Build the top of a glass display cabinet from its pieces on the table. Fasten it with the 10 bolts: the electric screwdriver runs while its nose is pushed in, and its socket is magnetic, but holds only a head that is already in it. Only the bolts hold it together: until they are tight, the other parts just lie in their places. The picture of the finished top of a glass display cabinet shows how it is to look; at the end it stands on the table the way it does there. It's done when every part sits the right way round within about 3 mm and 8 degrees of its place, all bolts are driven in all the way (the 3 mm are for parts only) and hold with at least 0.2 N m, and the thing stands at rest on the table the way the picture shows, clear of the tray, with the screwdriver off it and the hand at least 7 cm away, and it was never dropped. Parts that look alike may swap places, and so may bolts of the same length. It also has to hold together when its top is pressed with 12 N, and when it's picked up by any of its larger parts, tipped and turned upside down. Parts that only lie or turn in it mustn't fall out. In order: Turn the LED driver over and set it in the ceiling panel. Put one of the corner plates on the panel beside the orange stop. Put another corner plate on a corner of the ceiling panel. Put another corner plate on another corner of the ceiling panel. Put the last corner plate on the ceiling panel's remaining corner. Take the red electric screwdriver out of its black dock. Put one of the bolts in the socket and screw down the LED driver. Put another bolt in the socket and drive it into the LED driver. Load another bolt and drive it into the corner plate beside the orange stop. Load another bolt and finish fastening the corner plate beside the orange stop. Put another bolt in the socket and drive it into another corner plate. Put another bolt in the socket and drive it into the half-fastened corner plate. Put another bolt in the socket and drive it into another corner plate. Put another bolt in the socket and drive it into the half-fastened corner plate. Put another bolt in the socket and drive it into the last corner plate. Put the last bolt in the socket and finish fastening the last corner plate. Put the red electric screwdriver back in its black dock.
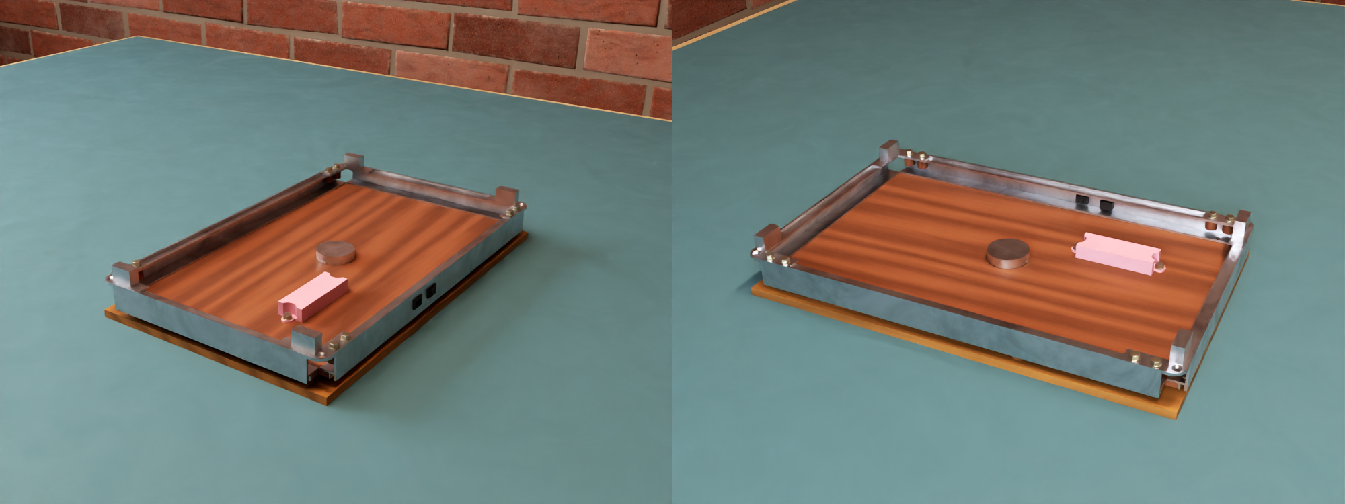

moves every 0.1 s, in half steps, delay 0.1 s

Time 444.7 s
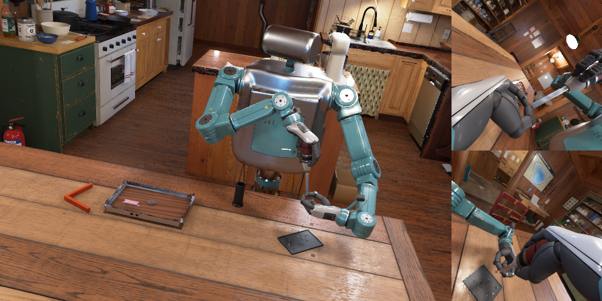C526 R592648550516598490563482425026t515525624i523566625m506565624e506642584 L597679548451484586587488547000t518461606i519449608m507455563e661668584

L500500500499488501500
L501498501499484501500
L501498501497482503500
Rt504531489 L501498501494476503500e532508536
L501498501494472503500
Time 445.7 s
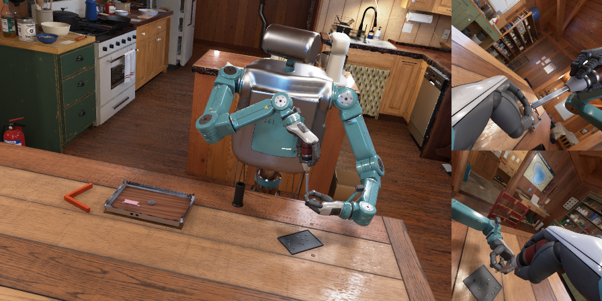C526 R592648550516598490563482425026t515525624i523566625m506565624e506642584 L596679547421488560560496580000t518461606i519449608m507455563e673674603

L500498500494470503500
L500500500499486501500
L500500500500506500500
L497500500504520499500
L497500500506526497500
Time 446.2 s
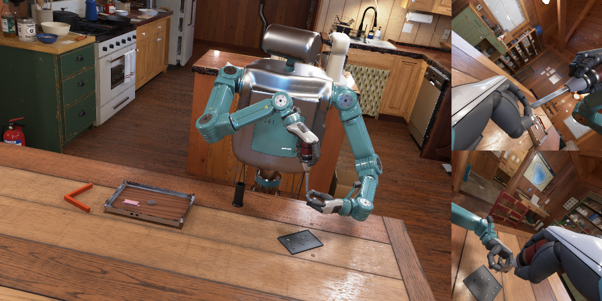C526 R592648550516598490563482425026t515525624i523566625m506565624e506642584 L596679547415488551551499586000t518461606i519449608m507455563e675676610

L497498500503520497500
hold
L499500501500502500500
L501500501
hold
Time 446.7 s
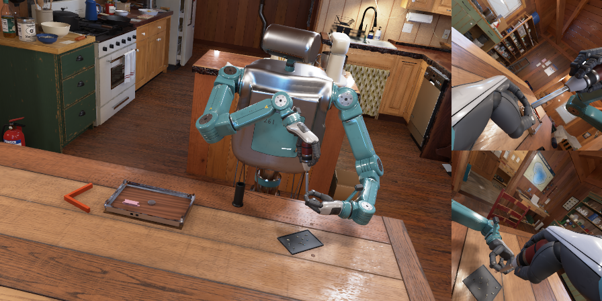C526 R592648550516598490563482425026t515525624i523566625m506565624e506642584 L596679548421487560560496580000t518461606i519449608m507455563e673675604

hold
hold
hold
Rt503531489
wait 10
L500500500500494500500
L500500500499488501500e513504518
L501500501496482501500
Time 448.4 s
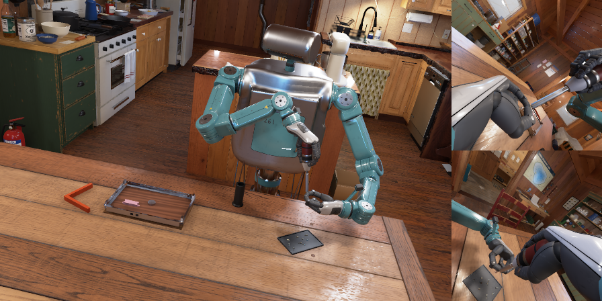C526 R592648550516598490563482425026t515525624i523566625m506565624e506642584 L596679547419487557558496581000t518461606i519449608m507455563e674675605

L501498501496480501500
L501498501494476503500
L500500503494470503500
L500500503494464505500
L500498503494462505500
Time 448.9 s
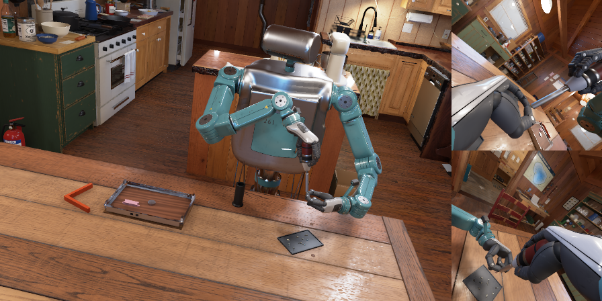C526 R592648550516598490563482425026t515525624i523566625m506565624e506642584 L596679547407488535535502594000t518461606i519449608m507455563e676678618

L500498503493462504500
L500498503493464504500
L500500503493464504500
L500500503493464504500
L500500503497478503500
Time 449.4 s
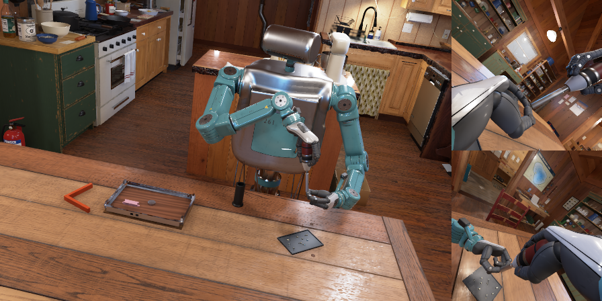C526 R592648550516598490563482425026t515525624i523566625m506565624e506642584 L596679546401486503502509600000t518461606i519449608m507455563e668684635

L501500501500498500500
L501500499501516499500e526488472
L499500499504526499500
L499500499506522497500
L500500500
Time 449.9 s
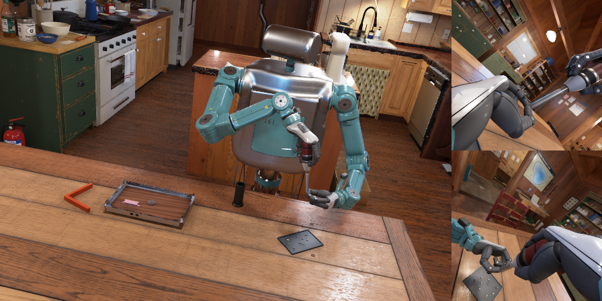C526 R592648550516598490563482425026t515525624i523566625m506565624e506642584 L596678547402486512511508599000t518461606i519449608m507455563e671682632

hold
hold
hold
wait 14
L500500500500500497500t501496498
L503498500496500487500i501503498
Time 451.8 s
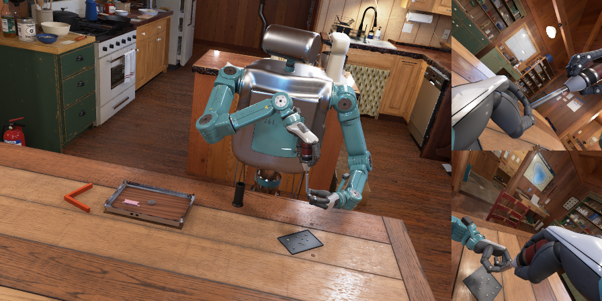C526 R592648550516598490563482425026t515525624i523566625m506565624e506642584 L596679547402487514513507599000t518461606i519449608m507455563e673681629

L503498500497498479500
L503500500497498476500i500503498
L504502499497498481500t500497498
L503510497
L503516497500500497500
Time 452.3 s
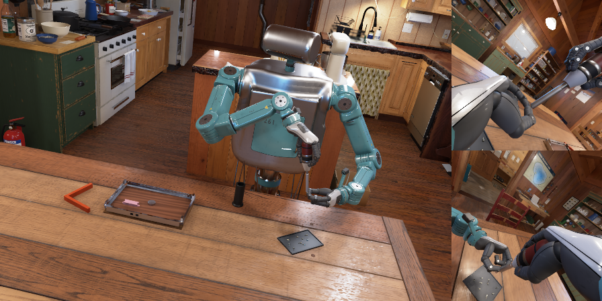C526 R592648550516598490563482425026t515525624i523566625m506565624e506642584 L596679547401504512513507599000t519461606i519449608m507455563e681676627

L504518499t500496498m500500501
L504516499t500497499
L503512500
hold
L500500500
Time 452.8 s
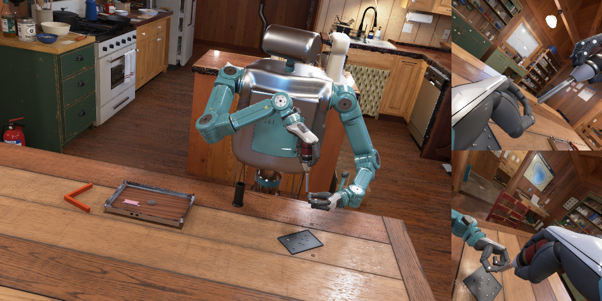C526 R592648550516598490563482425026t515525624i523566625m506565624e506642584 L597683546401504513513507599000t518460606i519450607m507455564e679678627

hold
hold
hold
hold
hold
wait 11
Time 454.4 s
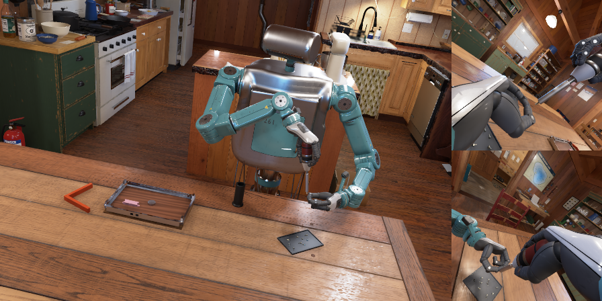C526 R592648550516598490563482425026t515525624i523566625m506565624e506642584 L597683546401504513513507599000t518460606i519450607m507455564e680678627

hold
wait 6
B499498500
B497491500
B495481500
B492471500
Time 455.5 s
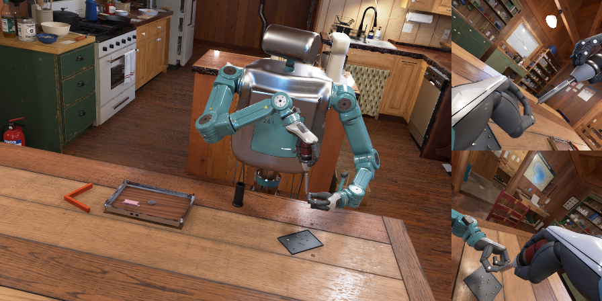C526 R590648551516598490563482425026t515525624i523566625m506565624e502642586 L595683547401504513513507599000t518460606i519450607m507455564e676678629

B488462500
B486454501
B484448501
B483443500
B482440500
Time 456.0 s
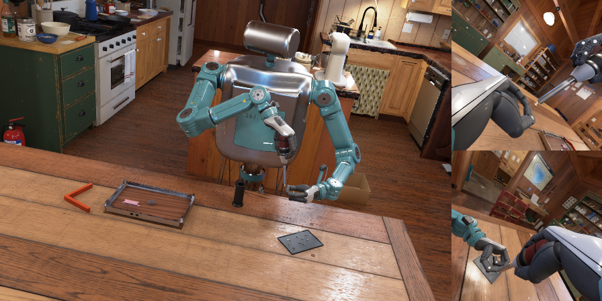C526 R570648561516598490563482425026t515525624i523566625m506565624e484642595 L575683557401504513513507599000t518460606i519450607m507455564e657678638

B481438501
B481437501
B482438500
B482441500
B483445501
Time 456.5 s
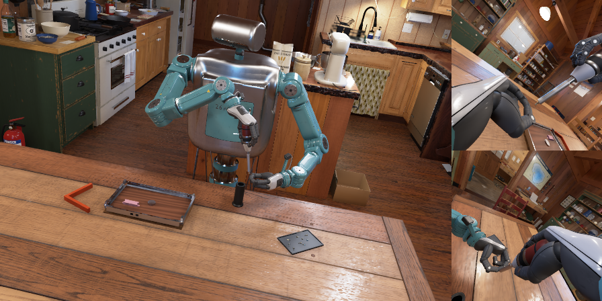C526 R534648578516598490563482425026t515525624i523566625m506565624e446642614 L540683575401504512513507599000t518460606i519450607m507455564e619678658

B485450501
B487457500
B490465500
B493474500
B495484500
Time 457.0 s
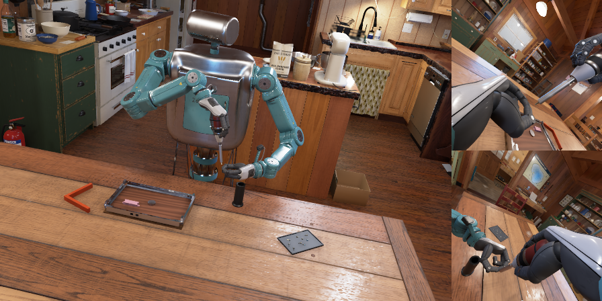C526 R511648589516598490564482425026t515525624i523566625m506565624e425642624 L517683586401504512512507599000t518460606i519450607m507455564e598678668

B498493500
hold
hold
hold
hold
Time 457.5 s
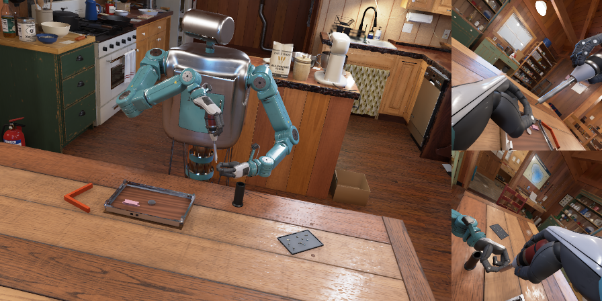C526 R509648590516598490564482425026t515525624i523566625m506565624e423642625 L515683587401504512512507599000t518460606i519450607m507455564e597678669

hold
hold
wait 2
Rt502531489
hold
hold
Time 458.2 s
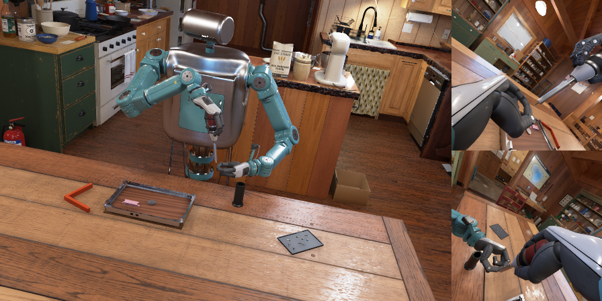C526 R509648590516598490564482425026t515525624i523566625m506565624e423642625 L514683587401504512512507599000t518460606i519450607m507455564e596678669

Rt503531489
hold
hold
hold
hold
hold
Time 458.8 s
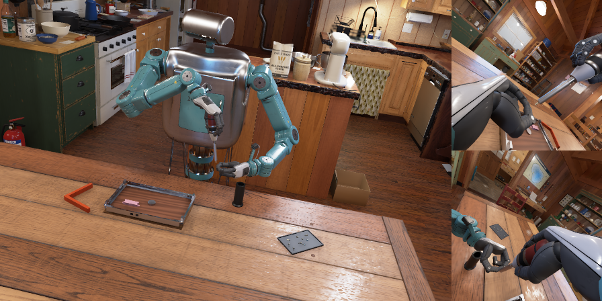C526 R509648591516598490564482425026t515525624i523566625m506565624e423642625 L514683587401504512512507599000t518460606i519450607m507455564e596678669

hold
hold
hold
hold
hold
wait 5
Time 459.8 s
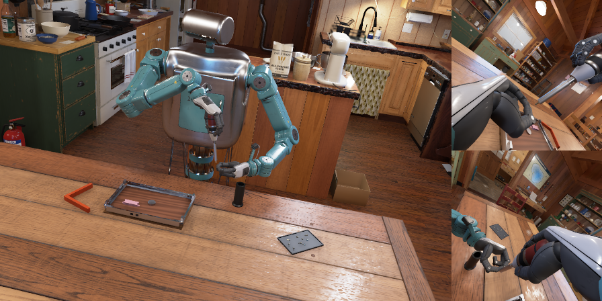C526 R509648590516598490564482425026t515525624i523566625m506565624e423642625 L514683587401504512512507599000t518460606i519450607m507455564e596678669

hold
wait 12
Rt504531489
hold
hold
hold
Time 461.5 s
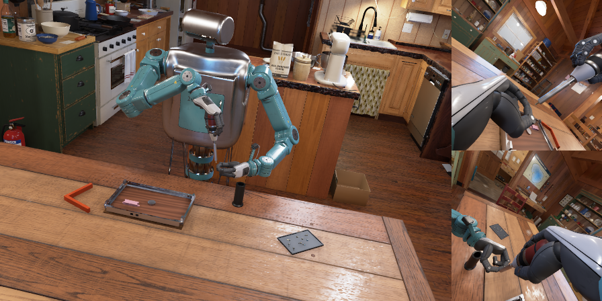C526 R509648590516598490564482425026t515525624i523566625m506565624e423642625 L514683587401504512512507599000t518460606i519450607m507455564e596678669

Rt503531489
hold
hold
hold
hold
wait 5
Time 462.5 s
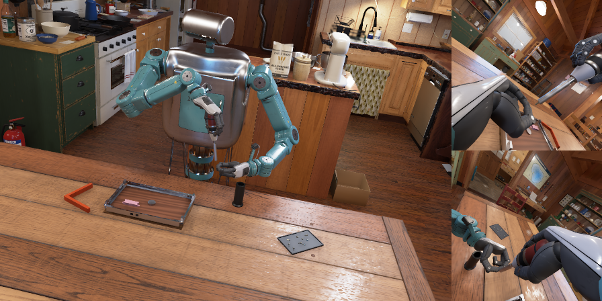C526 R509648590516598490564482425026t515525624i523566625m506565624e423642625 L514683587401504512512507599000t518460606i519450607m507455564e596678669

hold
hold
hold
hold
hold
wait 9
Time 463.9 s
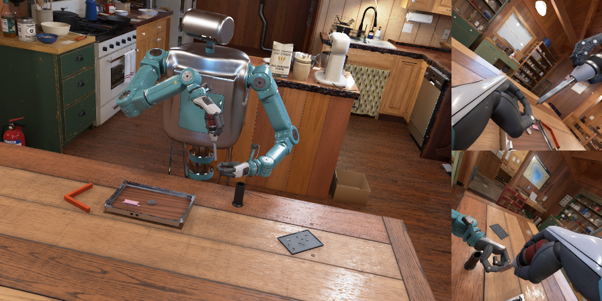C526 R509648590516598490564482425026t515525624i523566625m506565624e423642625 L514683587401504512512507599000t518460606i519450607m507455564e596678669

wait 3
Rt502531489
hold
hold
Rt503531489
hold
hold
R494502497501500501500 L504500499500500497500
R478514485504500504500 L516502494500504492500
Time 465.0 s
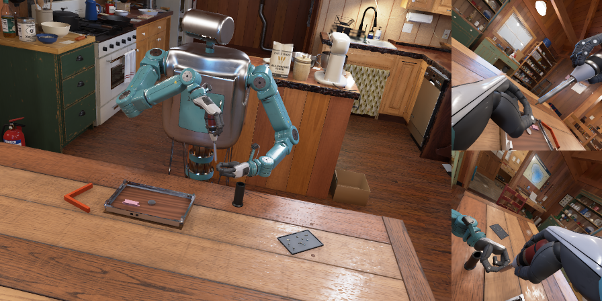C526 R509648590516598490564482425026t515525624i523566625m506565624e423642625 L514683587401504512513507599000t518460606i519450607m507455564e597677668

R458528471508502509500 L520504490501510480500t500498499m500500501
R441538459514504512500 L504510483502518463500t500500499i500499500m500500502
R432542454515504513500 L480516481500522446500t499503500i499494501m499500505
R432544454515502513500 L457526479495522437500t500506501i499491501m499501509
R434542457513502515500 L440530481491522436500t500505501
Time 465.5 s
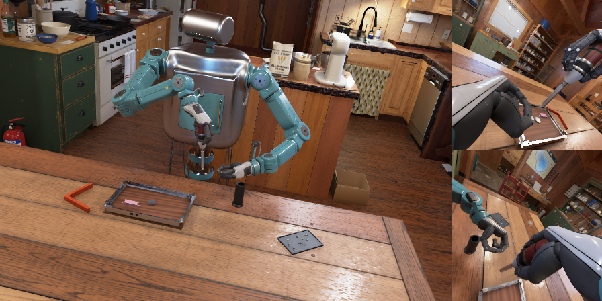C526 R497656583508600499563494423026t515525624i523566625m506565624e417642626 L515686584407529524525501597000t518461605i519448607m507456566e607666655

R435540461512502513500 L431532487485516438500e468466402
R438538464512502513500 L427532491480508445500m500500502
R439538466514502512500 L423534492476504449500
R440538463512502513500 L420534492469496450500
R436542459512504513500 L416536490463490450500
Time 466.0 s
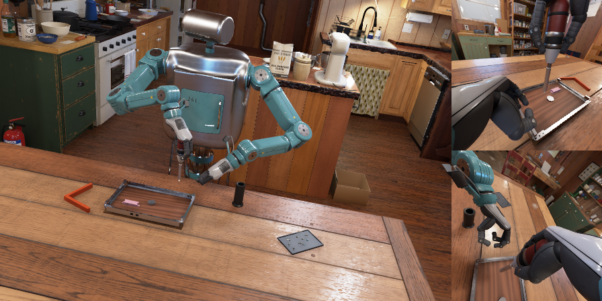C526 R478669572494599512561513422026t515525624i523566625m506565624e412641628 L496698581442578524537499593002t518465606i518441608m506457574e593663630

R433544456513504515500 L416536490459480451500
R432544454513502515500 L418536493453470454500
R433546456513502515500 L427532496451462458500
R436548459512504513500 L439526498454456461500e364536523
R445544466511502512500 L455520498461456468500
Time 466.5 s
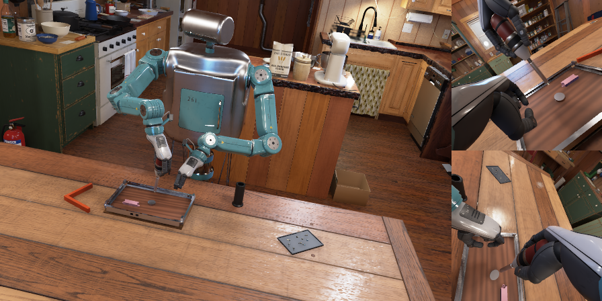C526 R462680562483596524557530423026t515525624i523566625m506565624e414639626 L478707577475596485521520596002t518466606i518440608m506457574e566675631

R460540474508502509500 L470514500466462474500
R477538486 L486510502477474483500
R488534495501500504500 L494506503490488492500
R493524501
hold
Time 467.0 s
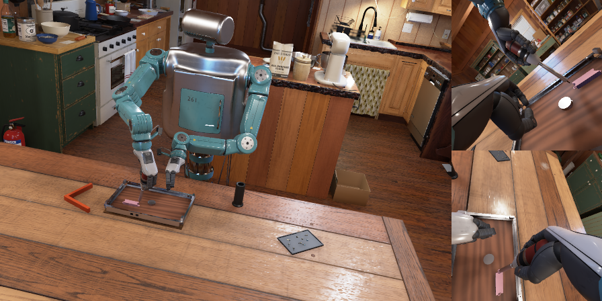C526 R451692556477592531553539425026t515525624i523566625m506565624e420638624 L472710576501591458500542591002t518466606i518440608m506457574e544678635

hold
hold
hold
hold
hold
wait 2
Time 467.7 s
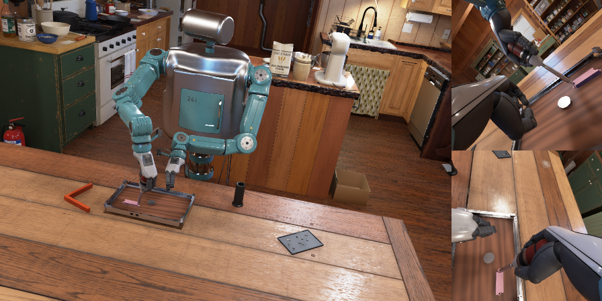C526 R451692557476592531553539425026t515525624i523566625m506565624e419639624 L472710576501591458500542591002t518466606i518440608m506457574e544678635

hold
hold
hold
hold
hold
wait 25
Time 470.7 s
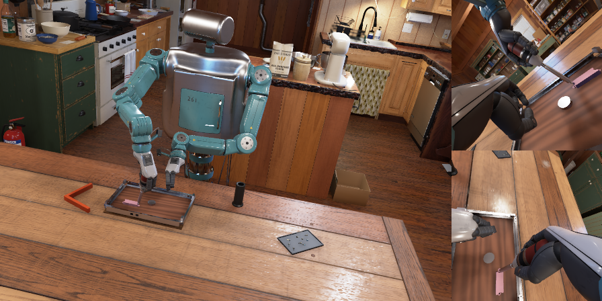C526 R451692557476592531553539425026t515525624i523566625m506565624e419639624 L472710576501591458500542591002t518466606i518440608m506457574e544678635

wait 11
Rt504531489
hold
hold
hold
Rt503531489
hold
hold
